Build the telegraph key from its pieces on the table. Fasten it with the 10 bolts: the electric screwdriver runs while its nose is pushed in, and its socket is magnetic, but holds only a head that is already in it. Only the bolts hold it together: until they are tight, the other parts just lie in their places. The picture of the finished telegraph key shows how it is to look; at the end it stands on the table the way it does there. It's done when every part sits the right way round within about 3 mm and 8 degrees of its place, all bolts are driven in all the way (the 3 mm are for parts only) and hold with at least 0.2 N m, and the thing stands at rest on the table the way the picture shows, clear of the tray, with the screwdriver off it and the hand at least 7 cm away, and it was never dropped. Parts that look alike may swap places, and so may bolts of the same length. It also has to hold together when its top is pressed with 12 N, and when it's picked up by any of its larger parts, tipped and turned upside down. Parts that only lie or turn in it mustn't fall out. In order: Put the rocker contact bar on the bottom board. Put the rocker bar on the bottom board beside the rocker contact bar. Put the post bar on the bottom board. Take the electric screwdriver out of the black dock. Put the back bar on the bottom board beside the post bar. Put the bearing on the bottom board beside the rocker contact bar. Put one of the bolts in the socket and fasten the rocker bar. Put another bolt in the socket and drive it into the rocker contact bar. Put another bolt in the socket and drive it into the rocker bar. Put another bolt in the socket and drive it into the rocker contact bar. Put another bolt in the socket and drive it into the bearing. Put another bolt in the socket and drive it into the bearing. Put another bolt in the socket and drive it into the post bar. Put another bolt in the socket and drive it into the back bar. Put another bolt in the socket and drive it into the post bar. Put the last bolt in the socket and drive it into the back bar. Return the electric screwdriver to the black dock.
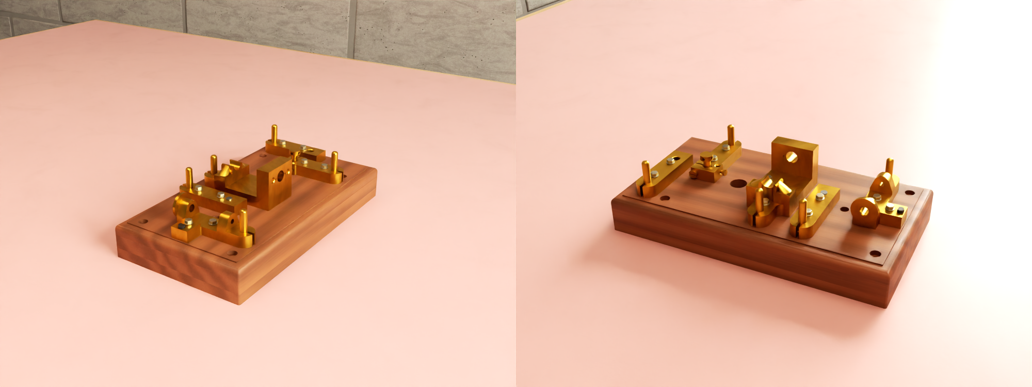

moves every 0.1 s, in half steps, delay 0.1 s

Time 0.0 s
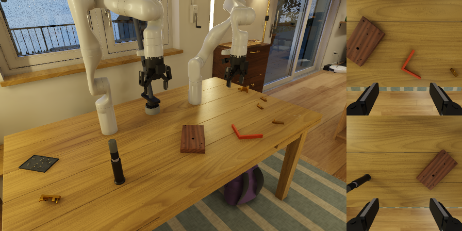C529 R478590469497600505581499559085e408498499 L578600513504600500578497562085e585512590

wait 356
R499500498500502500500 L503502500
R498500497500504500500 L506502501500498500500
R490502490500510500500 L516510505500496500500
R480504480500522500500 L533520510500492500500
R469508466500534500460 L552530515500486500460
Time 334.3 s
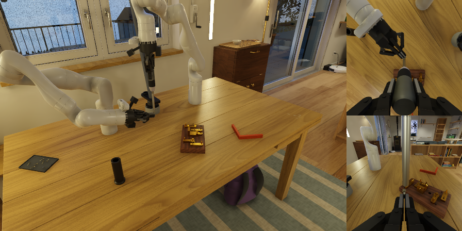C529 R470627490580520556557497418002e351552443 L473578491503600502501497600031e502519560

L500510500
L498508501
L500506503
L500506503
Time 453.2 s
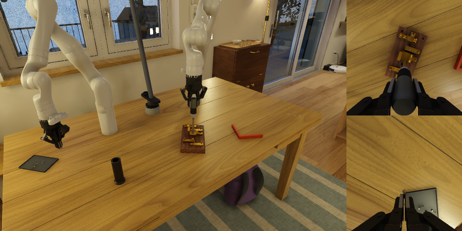C529 R364650456506600498467500406002e363505501 L523617493504600498596497529031e546510563

R522492476499450498500
R529492475499452496500
R536490475499456493500
R548488483502464486500
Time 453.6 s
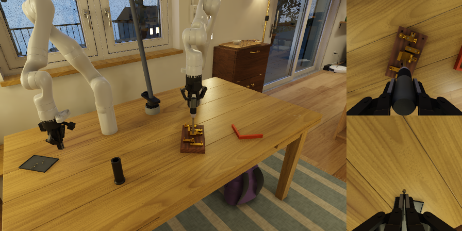C529 R369648452508600500503500400002e359506501 L523617494504600498595497530031e546510564

R562490495503474478500
R573490509506482472500
R580486519508486468500
R586482529509488465500
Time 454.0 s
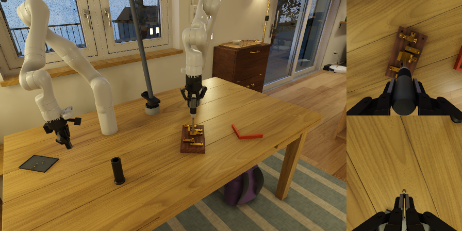C529 R381645451521598505525499403002e352510500 L523617494504600498596497530031e546510564

R591482536510488464500
R596482542511488466500
R600482547511490466500
R603484551513490465500
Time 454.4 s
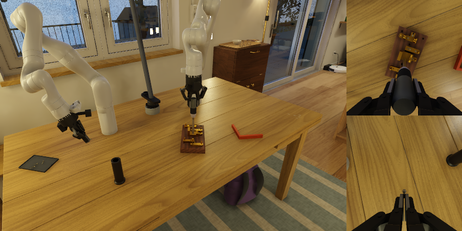C529 R400640458543589514534499406002e344515500 L523617494504600498596497530031e546510564

R603484554514488466500
R604482559514488466500
R601482558514490466500
R598484551515490468500
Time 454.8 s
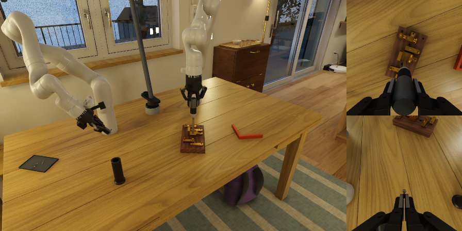C529 R422636470561575527542498409002e335524493 L523617494504600498596497530031e546510564

R593484542515488468500
R590484531517488469500
R588482525518488468500
R586482522518490471500
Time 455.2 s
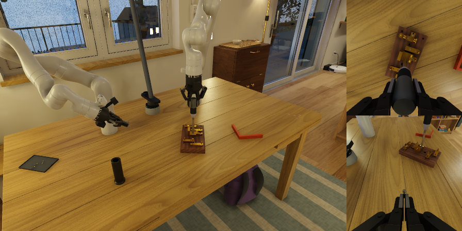C529 R442632479573556540549497413002e328539476 L523617494504600497596497530031e546510564

R583484522516490472500
R574488521514492476500
R566490520512494480500
R556492523510496487500
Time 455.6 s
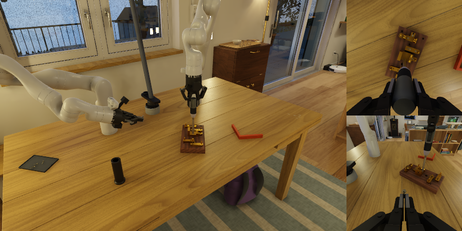C529 R459628483578535552556497417002e330560456 L523617494504600497596497529031e546510564

R548496523505498494500
R534498521
R522498516
R513500510
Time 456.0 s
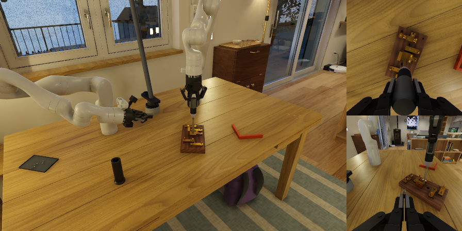C529 R469627488579528555558496418002e335568446 L523617494504600498596497529031e546510564

R506500508
hold
hold
hold
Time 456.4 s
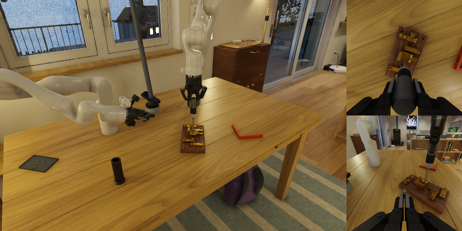C529 R471626489579528554557497418002e337568445 L523617494504600498596497530031e546510564

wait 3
L500504500
L500506500
L500508500
L498510501
L498512501
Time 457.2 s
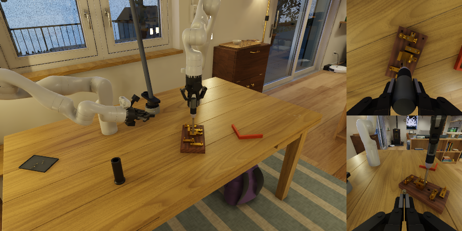C529 R471626489579528554557497418002e337568445 L523617493504600498596497529031e546510564

hold
L500510500
hold
hold
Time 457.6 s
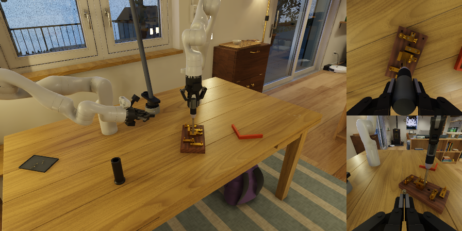C529 R471626489579528554557497418002e337568445 L523617494504600498596497529031e546510563

L497510500
hold
L500510500
hold
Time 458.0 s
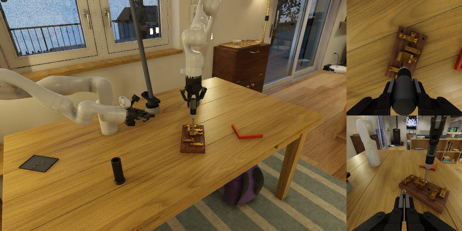C529 R471626489579528554557497418002e337568445 L523618493504600498595497530031e546510563

L502510499
hold
L500510500
hold
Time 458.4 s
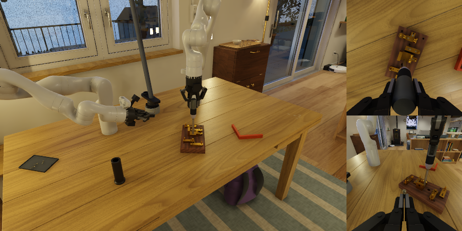C529 R471626489579528554557497418002e337568445 L523618493504600498596497530031e547511563

hold
L501508502
hold
hold
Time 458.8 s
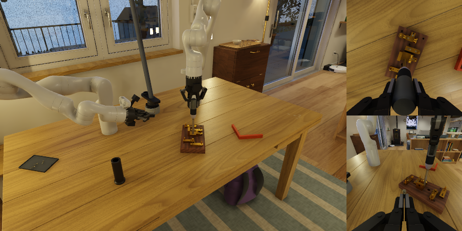C529 R471626489579528554557497418002e337568445 L523618493504600498596497529031e547510563

hold
hold
hold
hold
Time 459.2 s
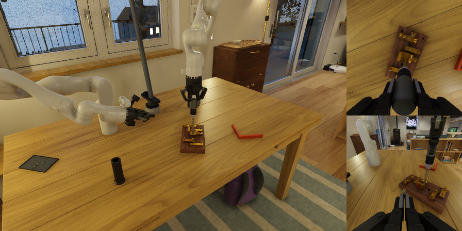C529 R471626489579528554557497418002e337568445 L524618494503600498596497529031e547510563

hold
L498508501
L498510501
hold
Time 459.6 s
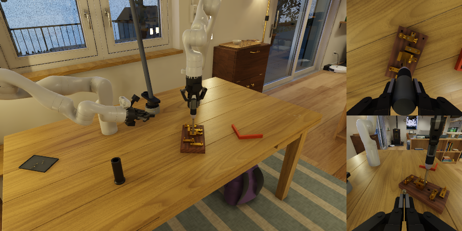C529 R471626489579528554557497418002e337568445 L524618494503600498595497530031e547510563

L498510501
hold
hold
hold
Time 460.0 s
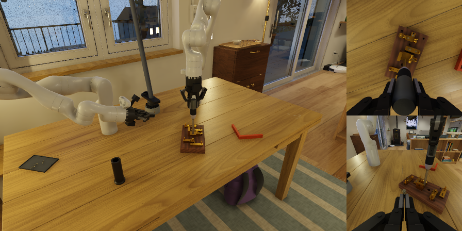C529 R471626489579528554557497418002e337568445 L523618494504600497595497530031e546510563

hold
L500510500
hold
hold
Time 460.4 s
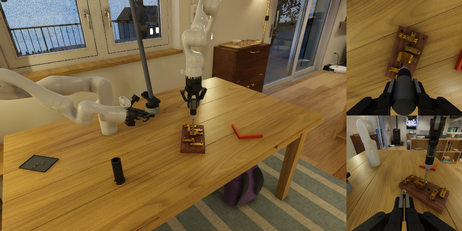C529 R471626489579528554557497418002e337568445 L523618494504600497595497530031e546510563

L500510500
hold
hold
L501510502
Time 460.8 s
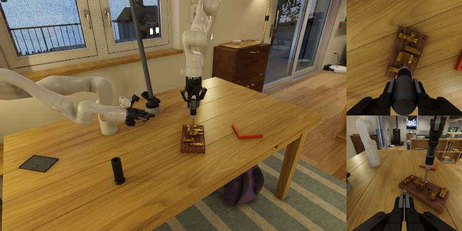C529 R471626489579528554557497418002e337568445 L523619494504600498596497530031e547510563

hold
L501510502
hold
hold
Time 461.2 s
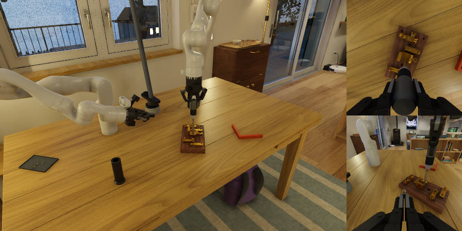C529 R471626489579528554557497418002e337568445 L524619494503600497596498529031e547510563

hold
hold
hold
hold
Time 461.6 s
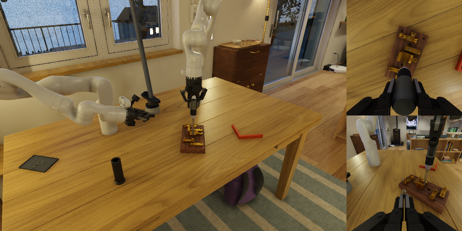C529 R471626489579528554557497418002e337568445 L524619494503600497596498529031e547510563

hold
hold
L498510501
hold
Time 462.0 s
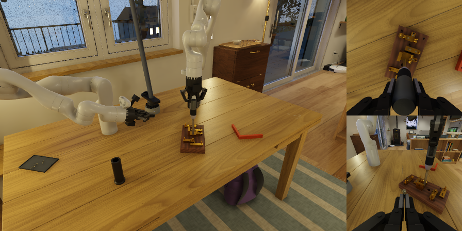C529 R471626489579528554557497418002e337568445 L524619494503600497596498530031e547510563

hold
hold
L500510500
hold
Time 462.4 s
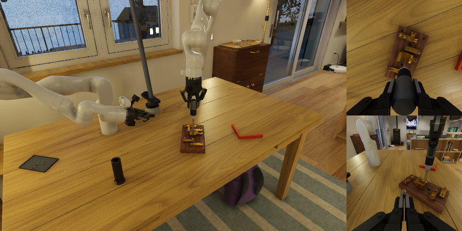C529 R471626489579528554557497418002e337568445 L523619494504600497595497530031e547510563

L501510502
L501510502
hold
L500508500
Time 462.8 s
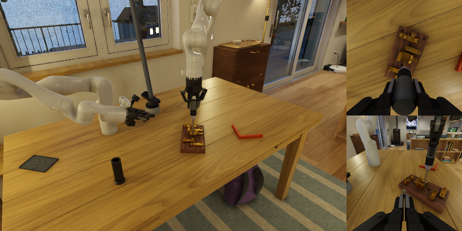C529 R471626489579528554557497418002e337568445 L524619494503600498595498530031e547511563

hold
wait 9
L500508500
L500506500
L500502500
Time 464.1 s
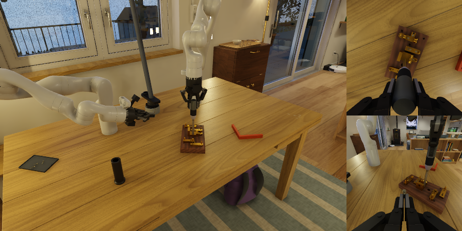C529 R471626489579528554557497418002e337568445 L524619493503600498596497530031e547511563

L501494502
L501484502
L500470503
L496444501
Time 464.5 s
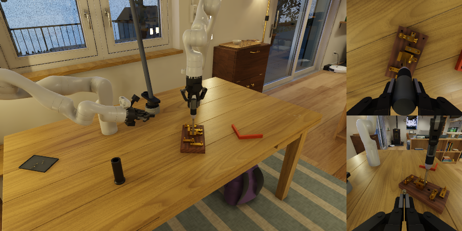C529 R471626489579528554557497418002e337568445 L524617494503600497596498529031e547510564

L488432497
L473430498
L456428499
L438428498
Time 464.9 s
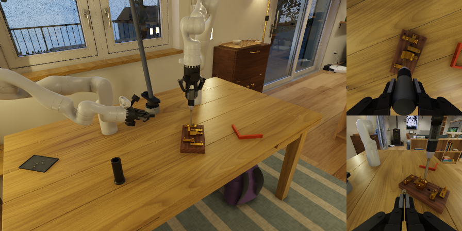C529 R471626489579528554557497418002e337568445 L520603494503600498596498529031e546508566

L423432499
L412436500
L409440500
L412444497
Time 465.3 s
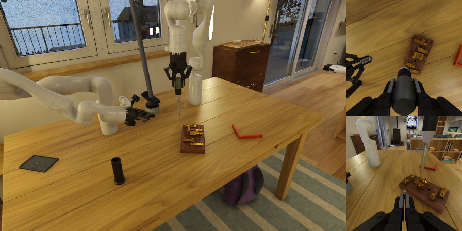C529 R471626489579528554557497418002e337568445 L503589494503600498596498530031e539509565

L419450497
L425452498
L429462494
L439480487
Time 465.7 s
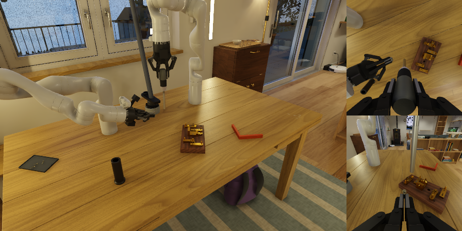C529 R471626489579528554557497418002e337568445 L485578493503600498596498530031e528512559

L451496482
L465504481
L476504486
L487504490
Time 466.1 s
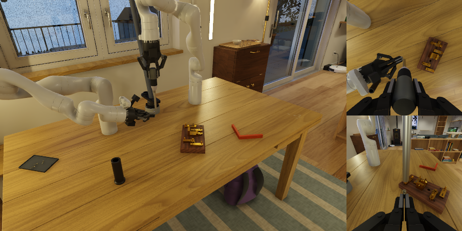C529 R471626489579528554557497418002e337568445 L476577490503600498596498529031e519518553

L494502495
hold
hold
hold
hold
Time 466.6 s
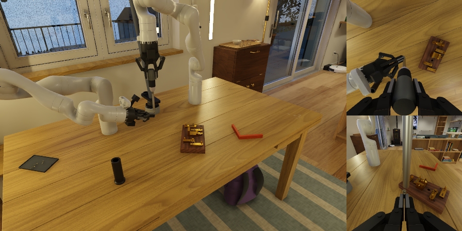C529 R471626489579528554557497418002e337568445 L475578489503600498596498529031e517520551

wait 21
L500502503
L499506506
L498508504
L500508503
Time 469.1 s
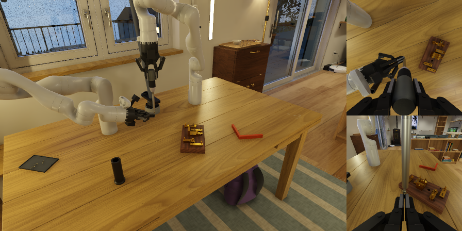C529 R471626489579528554557497418002e337568445 L475578490503600498596498529031e518519552

L498506501
hold
L498502501
L500506503
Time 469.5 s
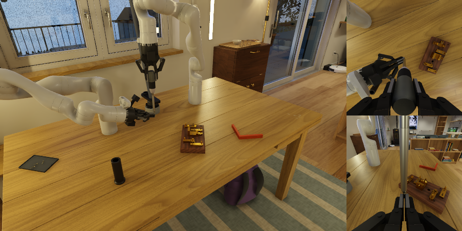C529 R471626489579528554557497418002e337568445 L474580490503600498596498529031e518519552

hold
hold
hold
hold
hold
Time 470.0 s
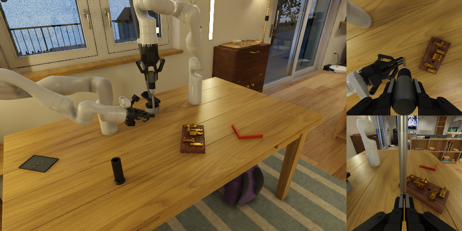C529 R471626489579528554557497418002e337568445 L474581490503600498596498529031e519518553

hold
L502500499
L502500496
L503500498
L502500503
L499500506
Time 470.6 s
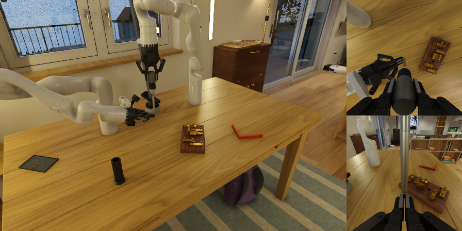C529 R471627489579528554557497418002e337568445 L475581490503600498596498529031e519519552

L497498502
L496500498
hold
L499500498500492500500e492496506
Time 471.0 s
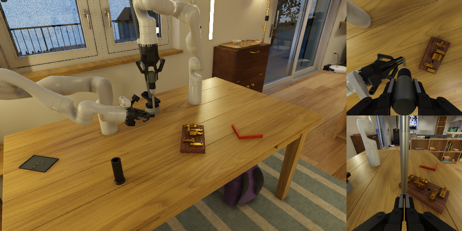C529 R471626489579528554557497418002e337568445 L474581490504600498595497530031e518518553

L499500498500470500500
L499500498500450500500e483496511
L500500497500438500500e475494517
L499500498498434501500e466494521
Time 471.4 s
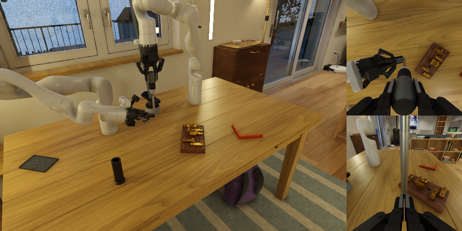C529 R471627489579528554557497418002e337568445 L474581490504600499584497554031e516518554

R500498500502498499500 L499500498498432501500e463494524
L500498500499434498500e460496523
L500496500499434498500e459498522
L502498499497434500500e462500519
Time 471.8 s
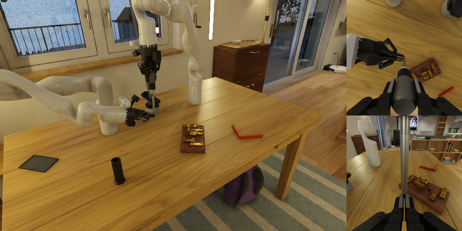C529 R471626489579527555558497418002e337569445 L474581490504600501553497585031e508518558

L502498499499438498500
L500496500499444498500
L500496500499466498500
L500498500497496500500
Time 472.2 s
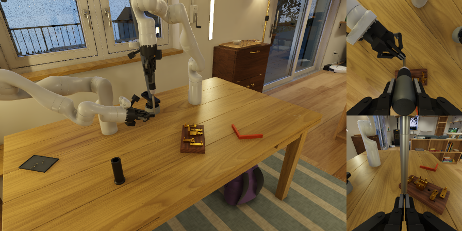C529 R471626489579527555558497418002e337569445 L473581491503600503506497600031e502518560

L502498499497514500500
L502498499500518500500
L502498499500518500500
L502498499499518498500
